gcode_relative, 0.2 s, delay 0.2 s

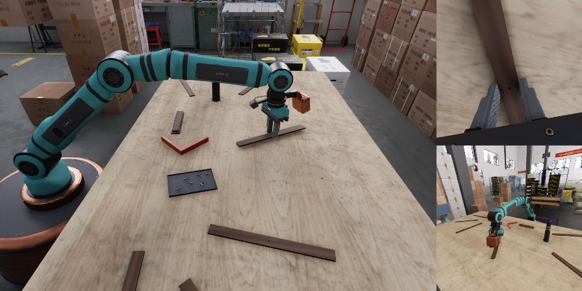R 1050 -171 24, 1 0 -100, -28 96 0, 28. Base. Camera 731 -994 572, 10 81 -58, 99 -13 -1

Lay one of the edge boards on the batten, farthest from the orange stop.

G91 G1 X-31.3 Y17.9 Z20.2 A0.0 B0.0 C-2.0 S25.4
